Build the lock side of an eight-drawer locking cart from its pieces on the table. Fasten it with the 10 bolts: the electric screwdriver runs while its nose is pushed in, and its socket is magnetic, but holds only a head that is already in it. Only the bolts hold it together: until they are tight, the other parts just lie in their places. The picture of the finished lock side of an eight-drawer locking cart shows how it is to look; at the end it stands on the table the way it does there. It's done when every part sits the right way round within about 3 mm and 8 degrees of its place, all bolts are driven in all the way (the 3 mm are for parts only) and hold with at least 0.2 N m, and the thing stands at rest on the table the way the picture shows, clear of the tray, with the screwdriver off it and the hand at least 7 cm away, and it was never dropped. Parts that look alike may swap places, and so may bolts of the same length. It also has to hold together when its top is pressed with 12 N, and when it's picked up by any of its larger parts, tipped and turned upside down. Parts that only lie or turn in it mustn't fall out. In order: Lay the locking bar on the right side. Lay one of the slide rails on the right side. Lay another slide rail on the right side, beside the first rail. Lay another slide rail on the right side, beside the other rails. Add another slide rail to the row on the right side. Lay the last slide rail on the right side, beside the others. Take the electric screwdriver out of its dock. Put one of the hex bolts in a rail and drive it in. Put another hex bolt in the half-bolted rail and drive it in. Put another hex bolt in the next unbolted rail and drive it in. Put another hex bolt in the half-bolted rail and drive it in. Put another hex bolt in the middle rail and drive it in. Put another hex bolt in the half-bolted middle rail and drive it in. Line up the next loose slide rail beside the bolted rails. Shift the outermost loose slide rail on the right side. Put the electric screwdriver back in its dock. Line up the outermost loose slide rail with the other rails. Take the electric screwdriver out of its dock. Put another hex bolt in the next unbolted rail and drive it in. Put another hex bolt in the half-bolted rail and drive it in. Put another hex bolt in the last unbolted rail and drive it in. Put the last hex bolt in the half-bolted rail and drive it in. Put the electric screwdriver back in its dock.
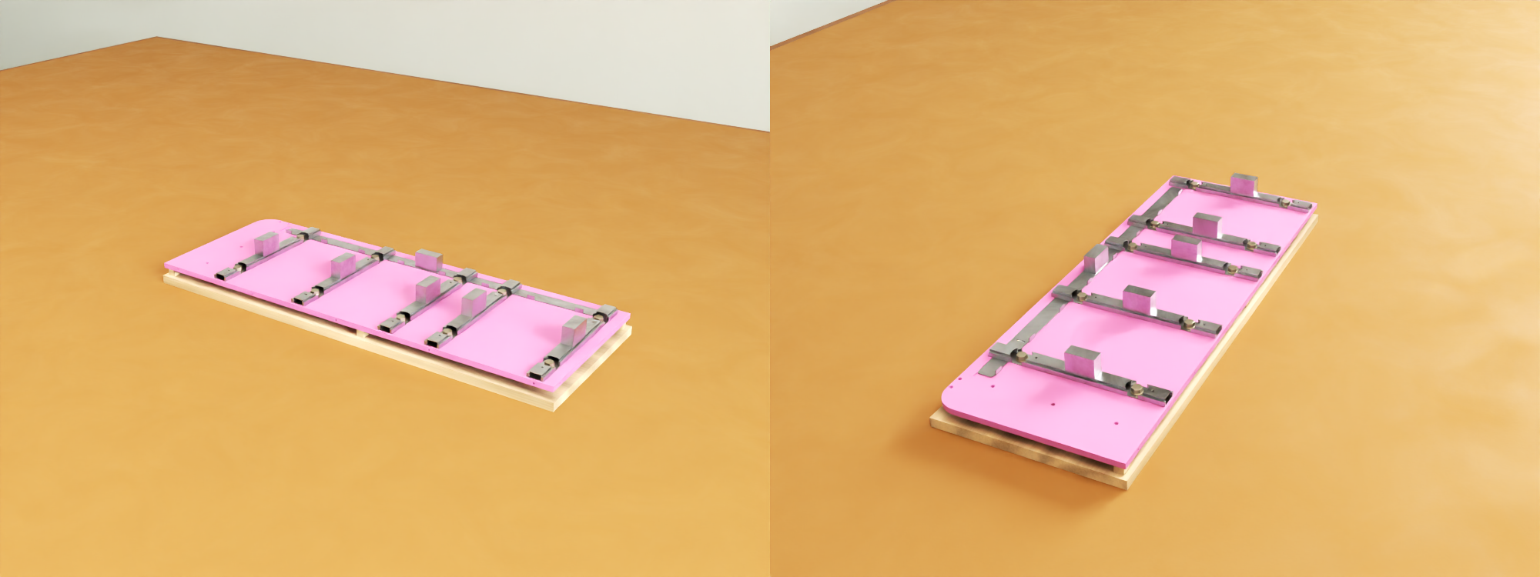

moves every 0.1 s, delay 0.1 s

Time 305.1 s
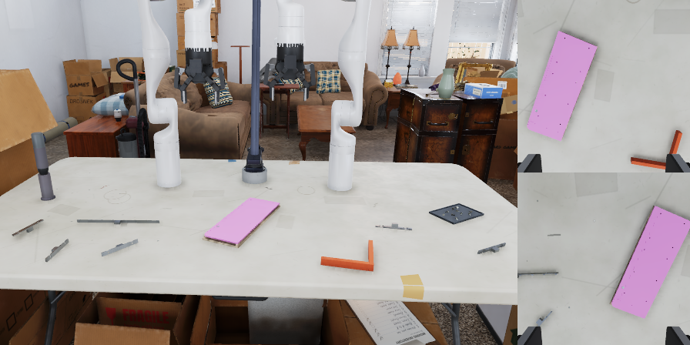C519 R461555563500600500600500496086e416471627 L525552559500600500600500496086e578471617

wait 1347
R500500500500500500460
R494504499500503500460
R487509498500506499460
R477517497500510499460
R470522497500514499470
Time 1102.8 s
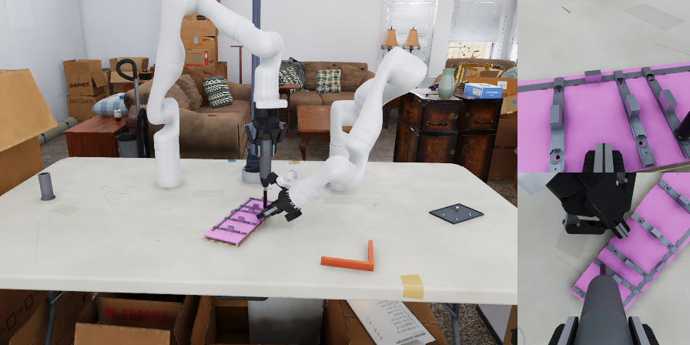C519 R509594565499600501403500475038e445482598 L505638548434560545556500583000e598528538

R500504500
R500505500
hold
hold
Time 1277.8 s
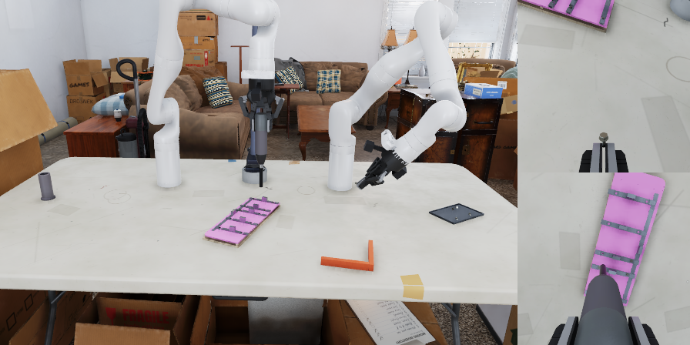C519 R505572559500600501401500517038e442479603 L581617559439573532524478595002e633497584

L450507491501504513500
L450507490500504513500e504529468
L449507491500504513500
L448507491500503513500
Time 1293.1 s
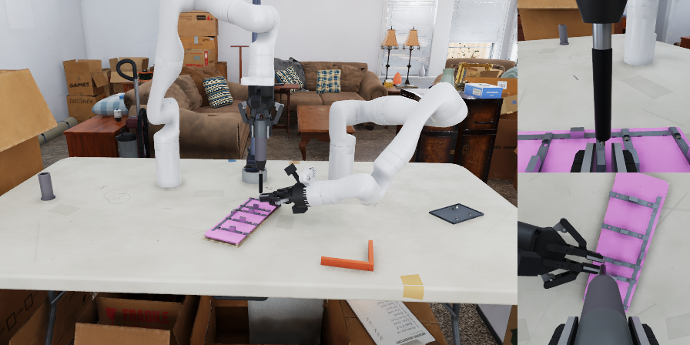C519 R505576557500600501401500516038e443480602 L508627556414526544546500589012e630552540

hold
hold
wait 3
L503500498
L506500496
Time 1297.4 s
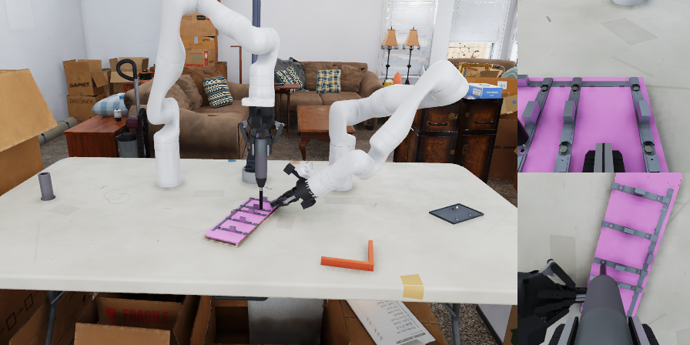C519 R505591558500600501401500516038e445482599 L516639571423554535542501591000e630538545

hold
hold
hold
hold
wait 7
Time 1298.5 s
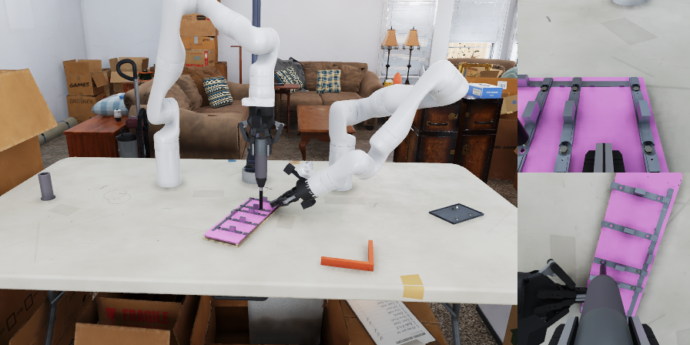C519 R505591558500600501401500516038e445482599 L516639571423554535542501591000e630538545

hold
hold
hold
hold
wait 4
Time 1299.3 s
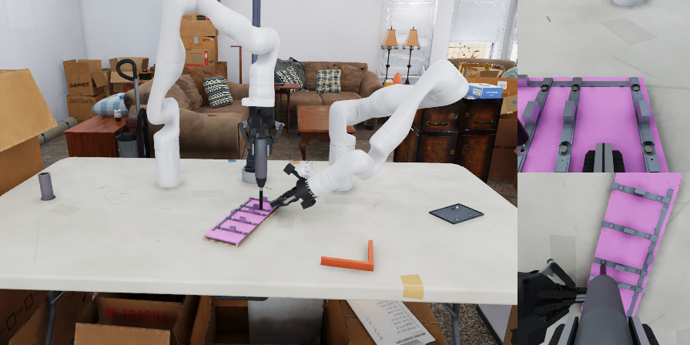C519 R505591558500600501401500516038e445482599 L516639571423554535542501591000e630538545

hold
hold
hold
hold
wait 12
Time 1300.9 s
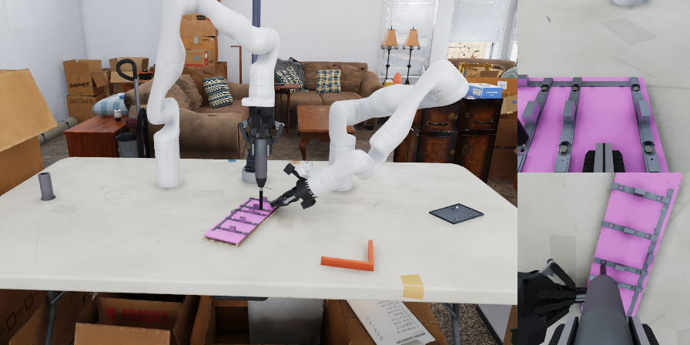C519 R505591558500600501401500516038e445482599 L516639571423554535542501591000e630538545

hold
hold
hold
hold
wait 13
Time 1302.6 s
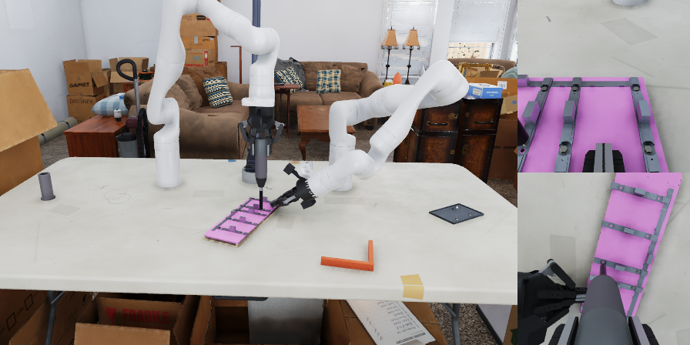C519 R505591558500600501401500516038e445482599 L516639571423554535542501591000e630538545

hold
hold
hold
hold
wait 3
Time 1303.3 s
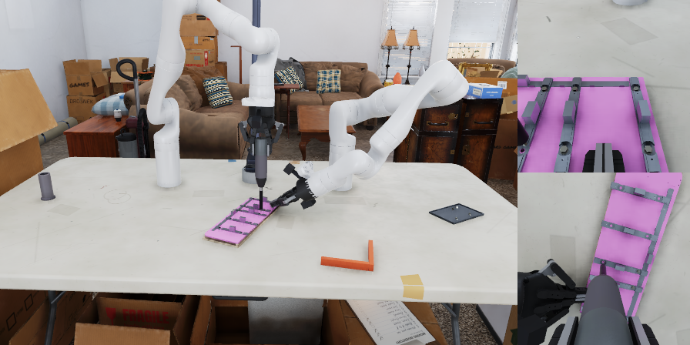C519 R505591558500600501401500516038e445482599 L516639571423554535542501591000e630538545

hold
hold
hold
hold
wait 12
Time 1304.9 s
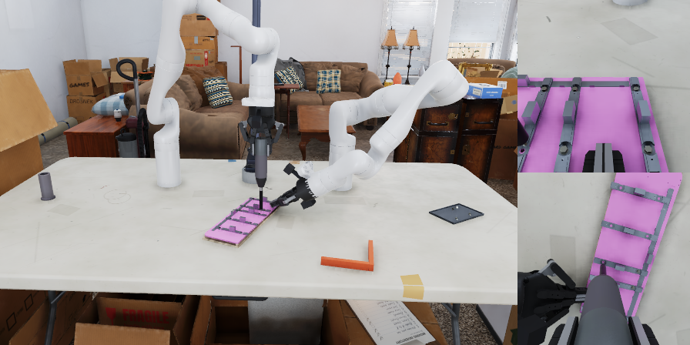C519 R505591558500600501401500516038e445482599 L516639571423554535542501591000e630538545

hold
hold
hold
hold
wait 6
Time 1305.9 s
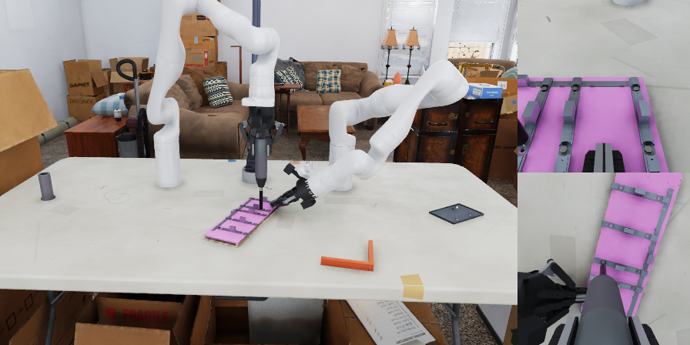C519 R505591558500600501401500516038e445482599 L516639571423554535542501591000e630538545

hold
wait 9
R500499499
R500499498
R499500497
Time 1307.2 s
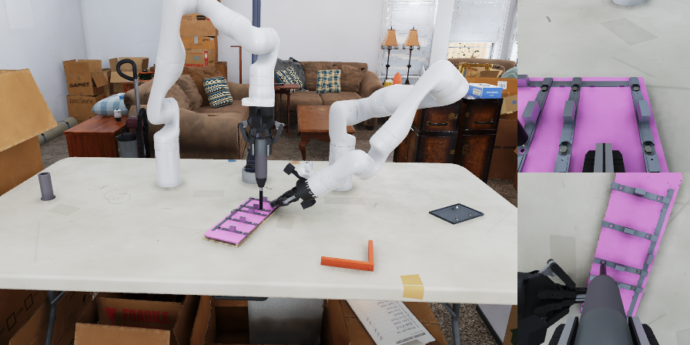C519 R505591558500600501401500516038e445482599 L516639571423554535542501591000e630538545

R499501497
R499502498
R499502499
hold
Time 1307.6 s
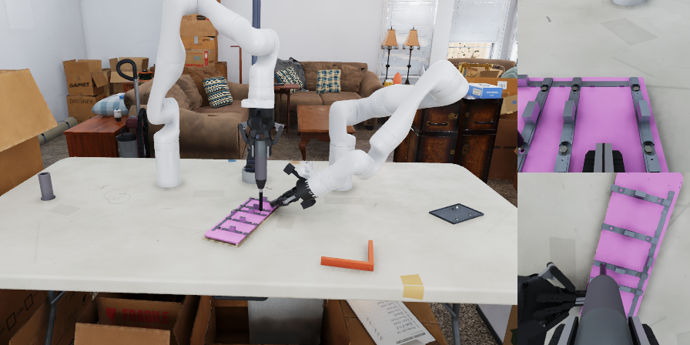C519 R505592557500600501401500516038e445482598 L516639571423554535542501591000e630538545

R500500500
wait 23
R500499500
R500500500
R500501500
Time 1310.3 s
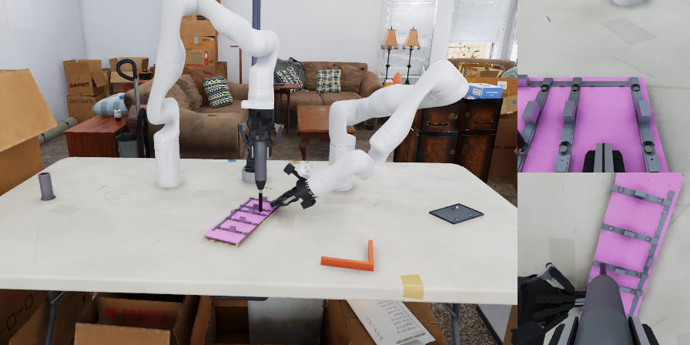C519 R505592557500600501401500516038e445482598 L516639571423554535542501591000e630538545

R500502500
R500502499
R500501499
R500500500
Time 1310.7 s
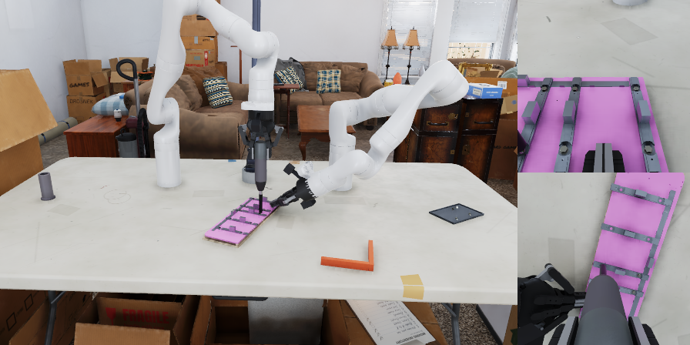C519 R505594557500600501401500516038e446482598 L516639571423554535542501591000e630538545

hold
hold
hold
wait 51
Re503499504
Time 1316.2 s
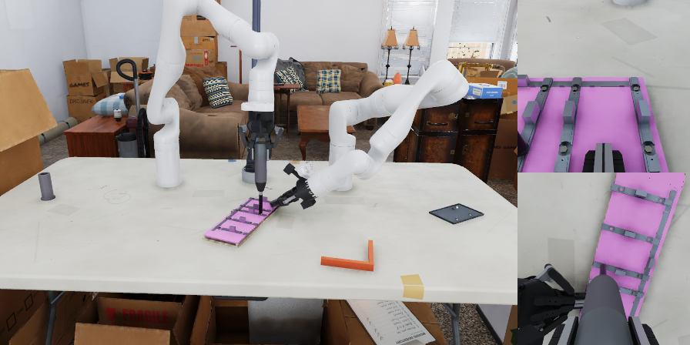C519 R505594557500600501401500516038e446482598 L516639571423554535542501591000e630538545

hold
R500498500
hold
hold
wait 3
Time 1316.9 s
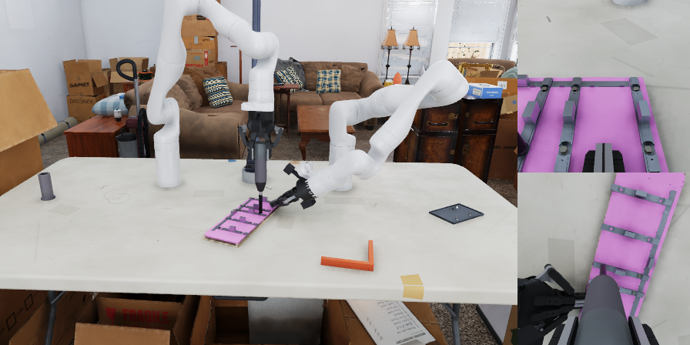C519 R505594557500600501401500516038e447482599 L516639571423554535542501591000e630538545

hold
hold
hold
hold
hold
hold
hold
hold
hold
hold
hold
hold
hold
hold
hold
hold
hold
hold
hold
hold
hold
hold
hold
hold
hold
hold
hold
hold
hold
hold
hold
hold
hold
R500499500
hold
R500500500
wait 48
R500499500
hold
hold
hold
hold
hold
hold
hold
hold
hold
hold
hold
hold
hold
hold
hold
hold
hold
hold
hold
hold
hold
hold
hold
hold
hold
hold
L500504500
hold
hold
hold
hold
hold
hold
hold
hold
hold
hold
hold
hold
hold
hold
hold
hold
hold
hold
hold
hold
hold
R500500500
hold
R500499500
hold
hold
hold
hold
hold
hold
hold
Re504500504
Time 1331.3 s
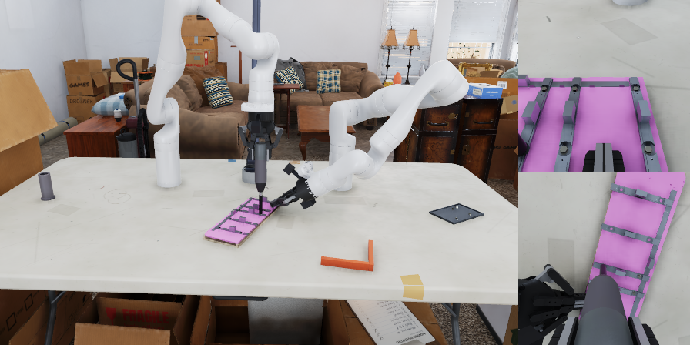C519 R505594557500600501401500516038e447482599 L516639571423554535542501591000e630538545

hold
hold
hold
hold
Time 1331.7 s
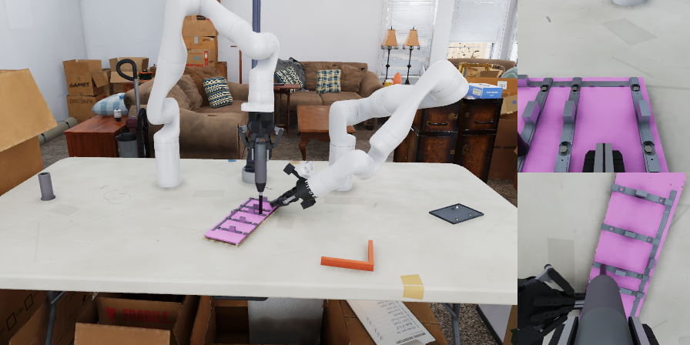C519 R505594557500600501401500516038e448482600 L516639571423554535542501591000e630538545

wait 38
R500501500
R500502500
R500504500
R499505500
R499505500
hold
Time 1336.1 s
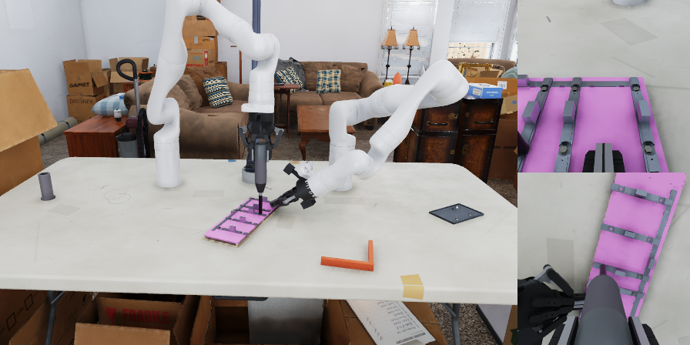C519 R505595557499600501401499516038e448482599 L516639571423554535542501591000e630538545

hold
R500504500
hold
hold
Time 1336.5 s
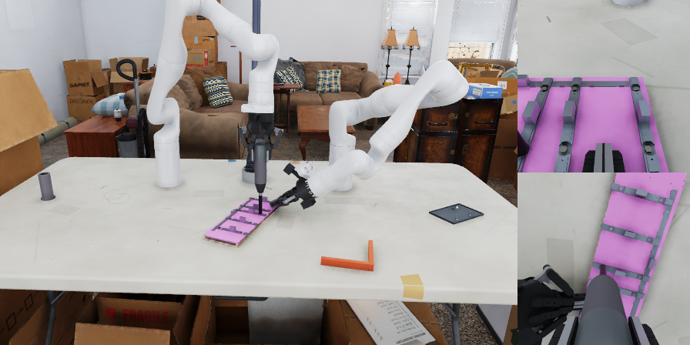C519 R505595557500600501401499516038e448482599 L516639571423554535542501591000e630538545

hold
R500504500
hold
hold
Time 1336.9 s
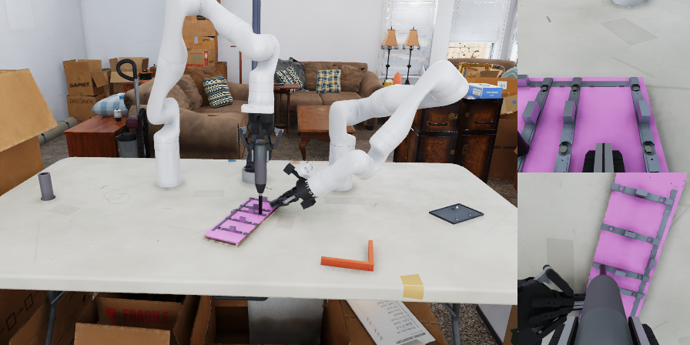C519 R505595557499600501401499516038e448483599 L516639571423554535542501591000e630538545

hold
hold
R500504500
hold
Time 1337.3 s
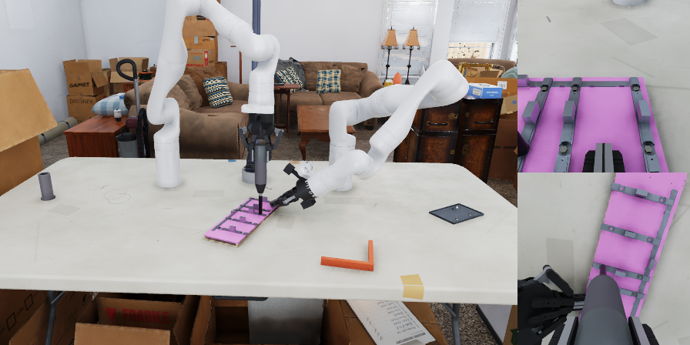C519 R505595557499600501401499516038e448483599 L516639571423554535542501591000e630538545

hold
R500504500
hold
hold
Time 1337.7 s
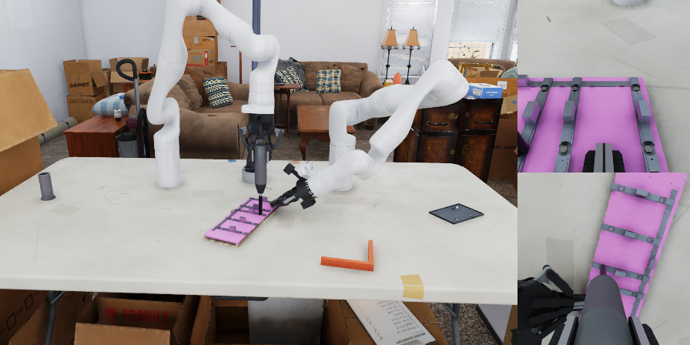C519 R505595557499600501401499516038e448483599 L516639571423554535542501591000e630538545

R500504500
hold
R499505500
hold
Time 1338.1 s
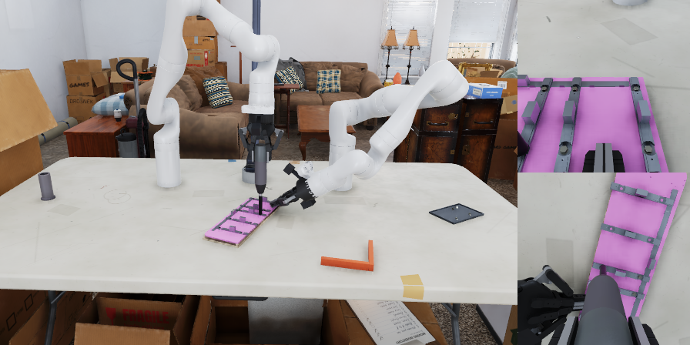C519 R505595557499600501401499516038e448483599 L516639571423554535542501591000e630538545

hold
hold
R500504501
hold
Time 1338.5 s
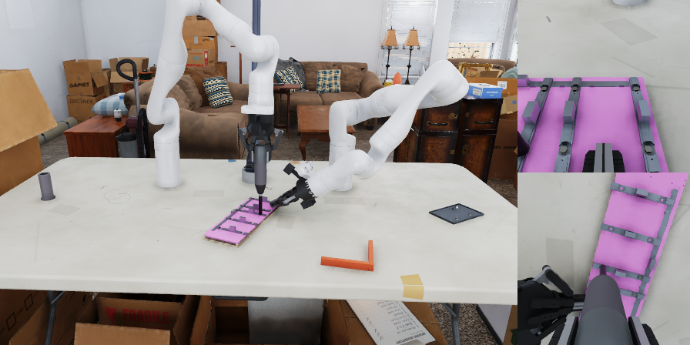C519 R505596557500600501401499516038e448483599 L516639571423554535542501591000e630538545

hold
hold
hold
hold
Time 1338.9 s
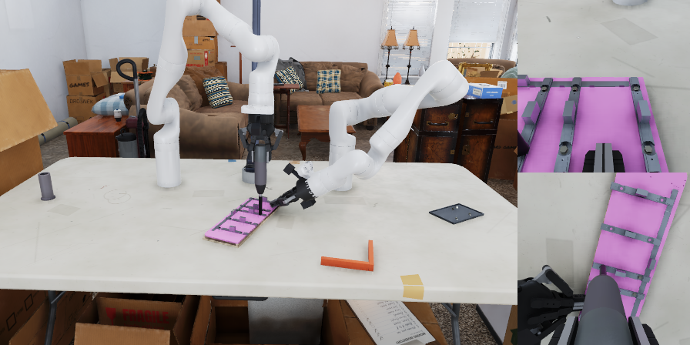C519 R505596557500600501401499516038e448482599 L516639571423554535542501591000e630538545

hold
R500503500500500500500
hold
hold
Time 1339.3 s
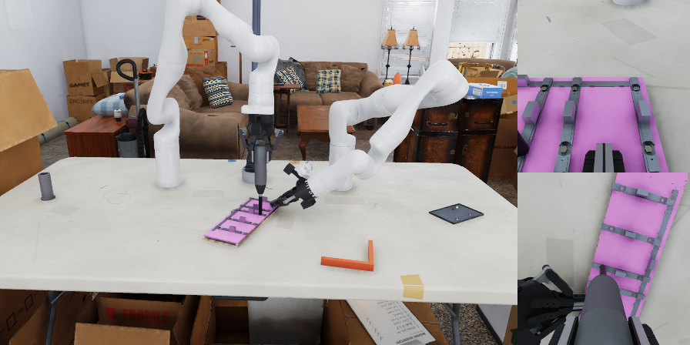C519 R505596557499600501401499515038e448482599 L516639571423554535542501591000e630538545

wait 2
R500503500
R500500499
R500496499
R500494499
R500492500
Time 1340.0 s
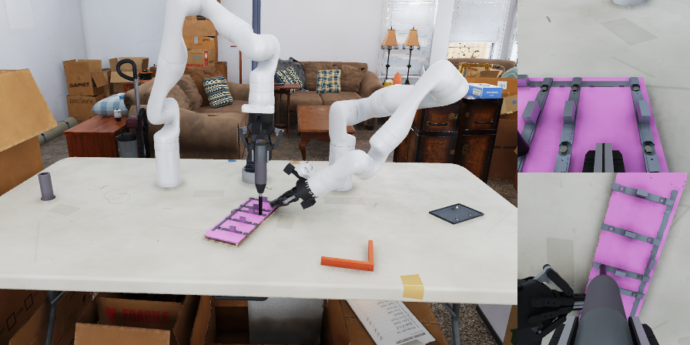C519 R505595557499600501401499515038e448483599 L516639571423554535542501591000e630538545

R500488500
R500486501
R500487503
R502488503
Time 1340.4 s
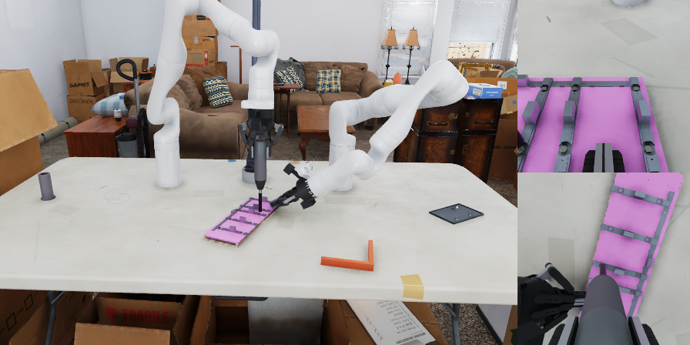C519 R505592557499600501401499516038e447482600 L516639571423554535542501591000e630538545

hold
hold
hold
hold
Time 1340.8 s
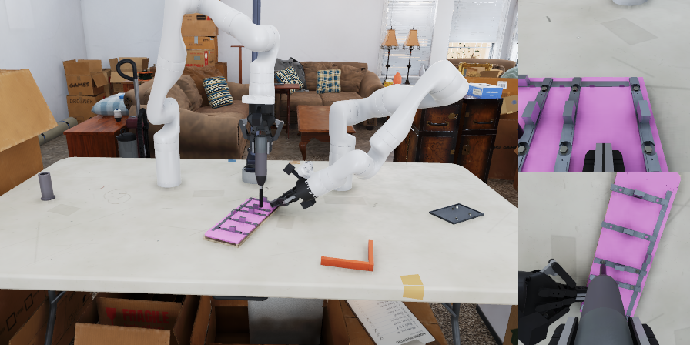C519 R505589558500600501401499516038e446481602 L516639571423554535542501591000e630538545

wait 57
L500504500500500499509
R500491500 L500502500
R499480500 L499498500e495494500
R498469500 L501491499
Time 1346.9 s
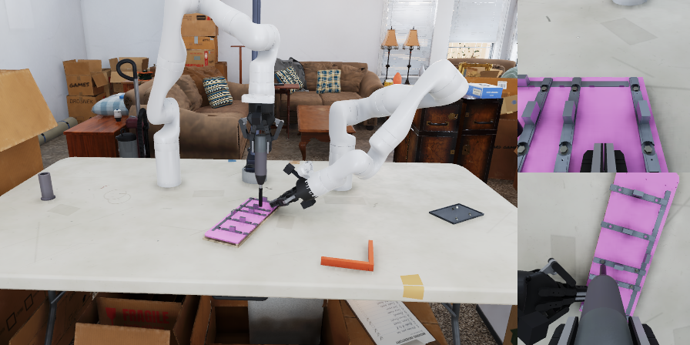C519 R505586558500600501401499516038e446480602 L516638571424554535542500591006e629537545

R495466500 L504480497500500500516
R488469500 L502477491498500496500
R478475499 L495481487495500490500
R468484499 L487486485493501485500
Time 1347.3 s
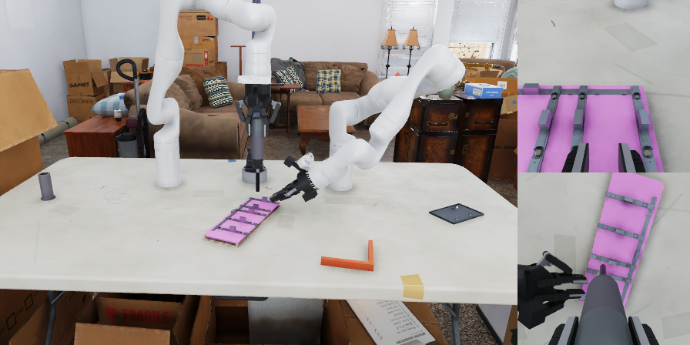C519 R500573558500600501401499515038e440478606 L516631568427560533542500591022e623522550

R463491500 L483490483492500483500
R463495500 L482493482492500482500
R464496500 L481494482492500483500
R464496500 L480493482491500483500
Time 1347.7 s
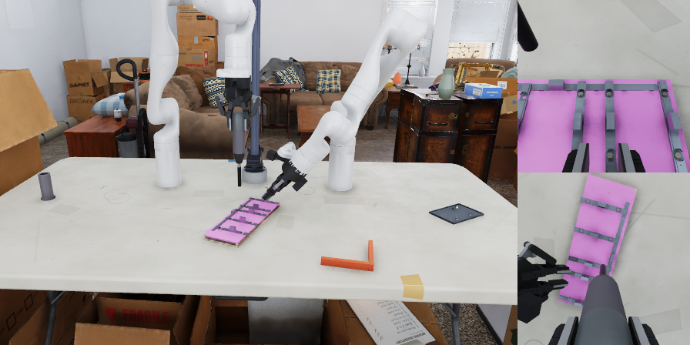C519 R487571558500600501401500516038e433475611 L510628561443578527542500591022e601504556

R464498500 L480493483491500483500
R465498500 L480493484492500483500
R465498500 L481494484492500483500
R465497500 L481494484492501484500
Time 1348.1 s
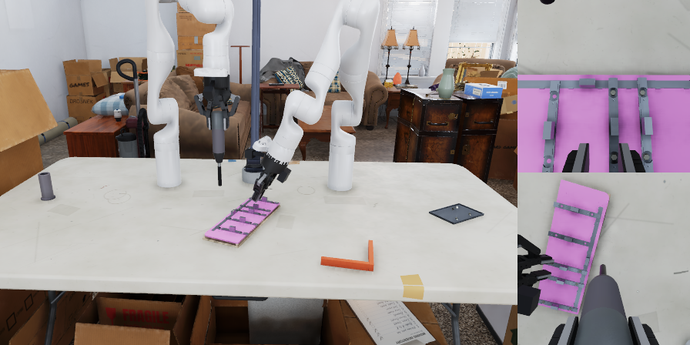C519 R470570558500600501401500515038e424472619 L500625554466593516542500591022e566489571

R465498500 L482494483492501483500
R465497500 L483496483492500482500
R463496500 L483502484491500482500e444508522
R462496500 L487511486492500484500
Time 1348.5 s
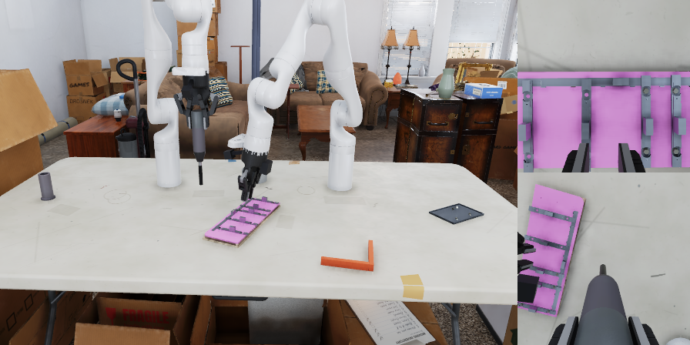C519 R455570558500600501401500515038e419471625 L493623547489599506542500591022e545490581

R463496499 L493519492494500489500
R463497499 L498521497496500494500
R463496499 L501514501
R462497500
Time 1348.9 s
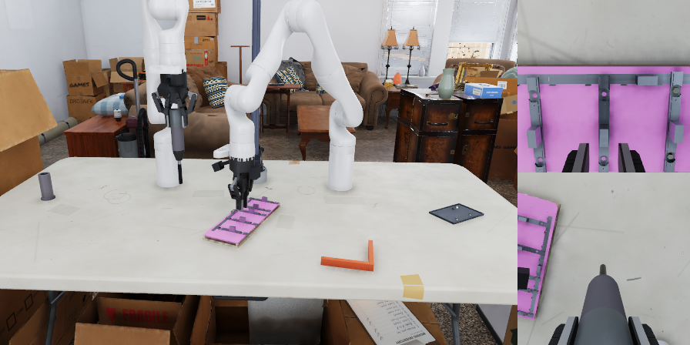C519 R439569557500600501401500515038e416470630 L491630545499600500542500591022e534495582

R462496500 L501500499
R462497500
R463498500
R464499500
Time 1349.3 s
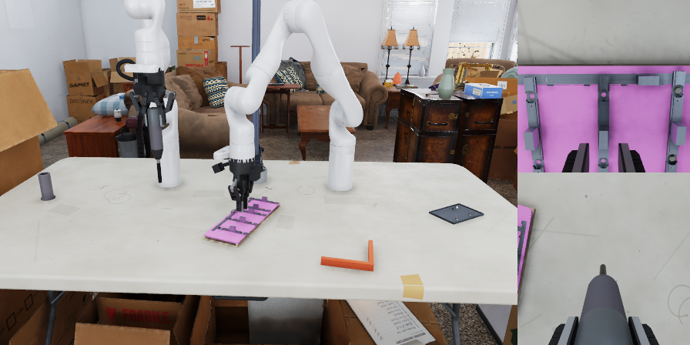C519 R423568557500600501401500515038e415470633 L491630545499600500542500591022e534494582

R468498500
R475497499
R487497499
hold
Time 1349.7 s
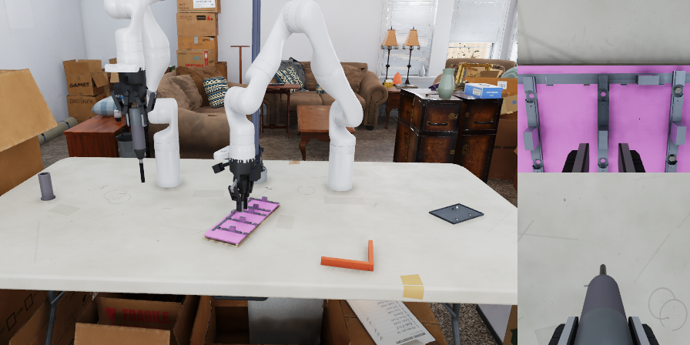C519 R413568557500600501401500516038e415470633 L491630545499600500542500591022e534494582

R500499500500500501500
hold
hold
hold
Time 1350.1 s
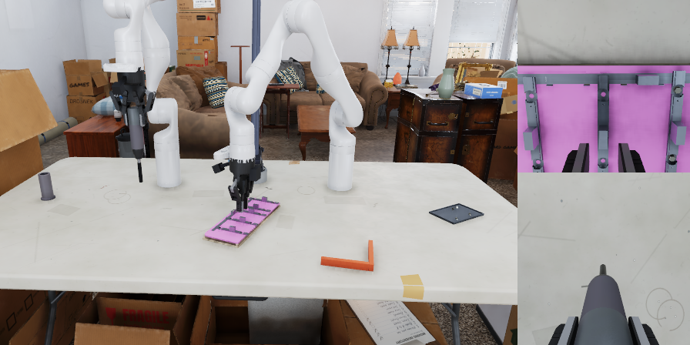C519 R412568557499600501401499516038e415470633 L491630545499600500542500591022e534494582

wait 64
L500501500
L500509500
L500518500500501499500
L500521500
L500516500
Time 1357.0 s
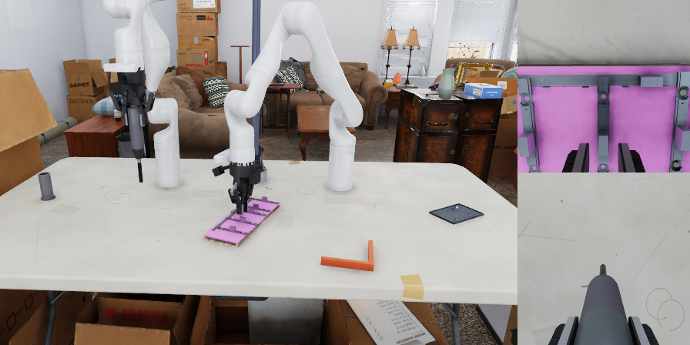C519 R412568557499600501401499516038e415470633 L491633545500600500542500591022e532496580

L501509500
hold
hold
hold
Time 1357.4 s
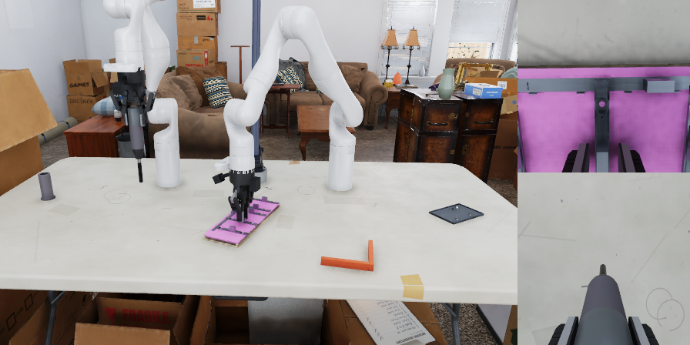C519 R412568557499600501401499516038e415470633 L491638545500600500543500590022e530499579

L500499500500500500478
hold
hold
hold
hold
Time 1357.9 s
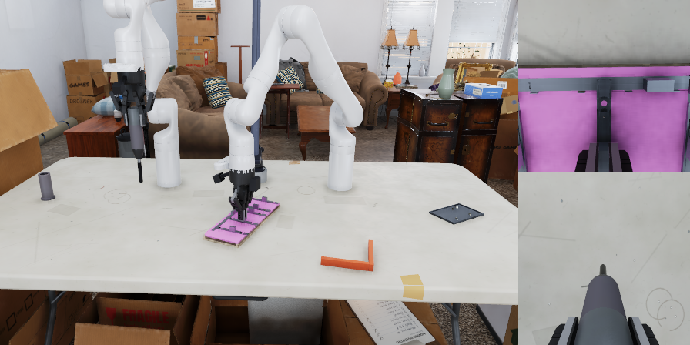C519 R412568557499600501401499516038e415470633 L491638545500600500543500590007e530499579

hold
hold
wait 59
L499499500500499500500
L498499501
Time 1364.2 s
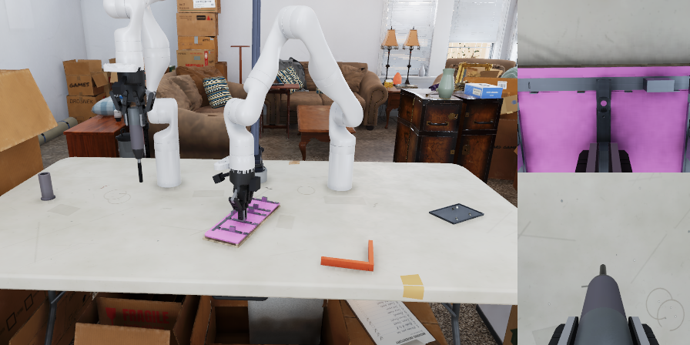C519 R412568557499600501401499516038e415470633 L491638545500600500543500590007e530499579

L497499501500499500500
L498501501
L499502501
L500503501
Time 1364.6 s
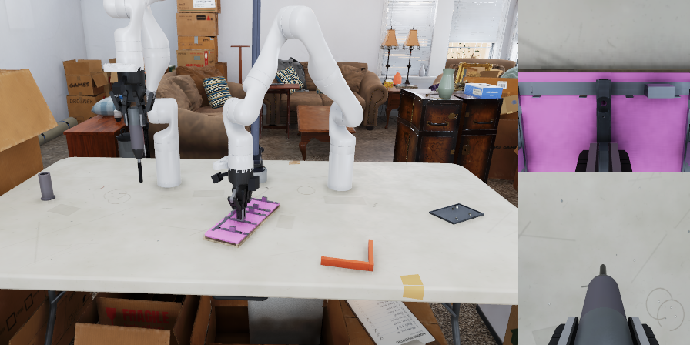C519 R412568557499600501401499516038e415470633 L490638545500600500542500591007e530499579

hold
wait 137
L501502500500500500514
L501502500500500500512
hold
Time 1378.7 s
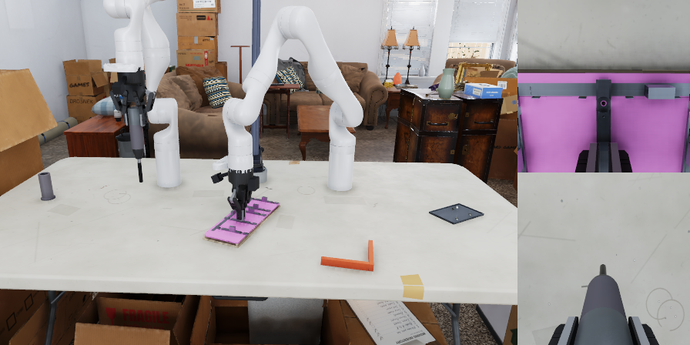C519 R412568557499600501401499516038e415470633 L490638545500600500542500591007e530499579

hold
hold
hold
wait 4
L500494500
